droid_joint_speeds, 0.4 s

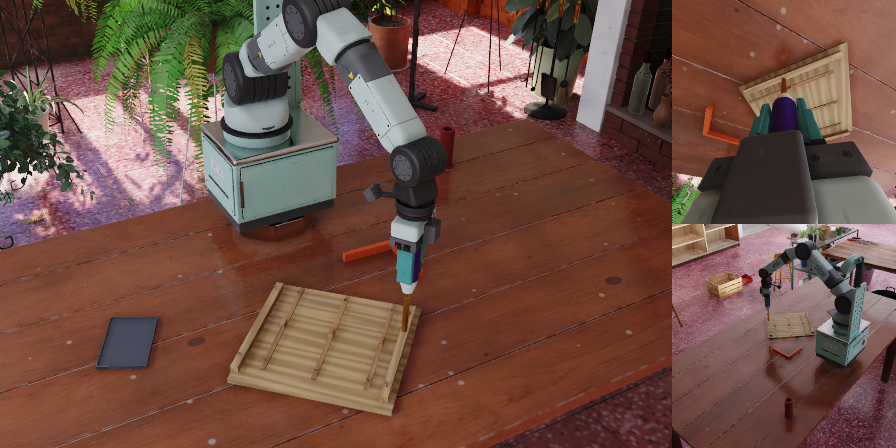R joints 2 47 10 83 -10 50 -23, 562 17 200, 0 0 -100, 57 -82 0, 35. Camera 1553 -698 1068, -73 42 -54, 48 88 2

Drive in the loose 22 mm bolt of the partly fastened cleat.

[0.16, 0.48, -0.02, -0.97, 0.00, 0.48, -0.27, 0.73]
